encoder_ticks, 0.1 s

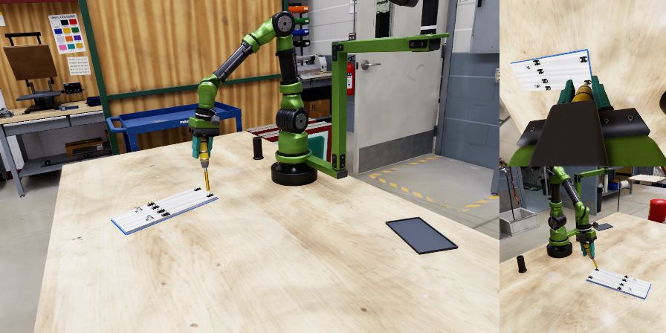R joints -14 -1 -26 130 -12 44 53, 320 -71 140, 22 -4 -97, -95 -24 -20, 34. Camera 621 1013 473, -38 -86 -33, -90 43 -8
1893,2032,1750,3532,1915,2549,2646,34

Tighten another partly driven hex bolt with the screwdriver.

1866,2096,1781,3454,1862,2584,2730,0
